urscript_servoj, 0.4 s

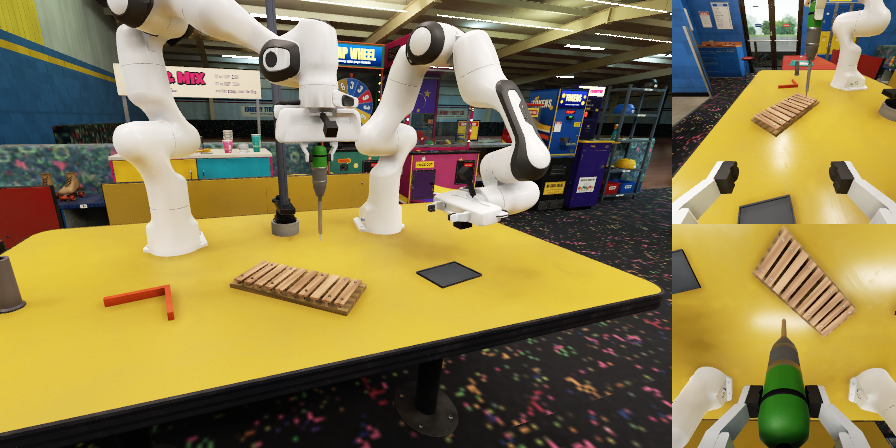R joints 51 -7 0 129 1 57 51, 373 31 314, 0 1 -100, 0 -100 -1, 36. L joints -20 20 -6 139 65 95 19, 450 339 172, 0 -99 -11, -100 0 0, 80. Camera 1155 -174 401, -91 29 -30, 30 95 1
servoj([0.8979, -0.1197, -0.0039, 2.2581, 0.0089, 0.9985, 0.8867]) # right
rq_move(140) # right
servoj([-0.3483, 0.3414, -0.1034, 2.4231, 1.1272, 1.6533, 0.3277]) # left
rq_move(0) # left

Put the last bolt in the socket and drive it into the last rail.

servoj([0.8904, -0.3598, -0.0506, 2.5721, -0.0137, 0.9336, 0.8498]) # right
rq_move(255) # right
servoj([-0.3485, 0.3424, -0.1029, 2.4225, 1.1277, 1.6551, 0.3267]) # left
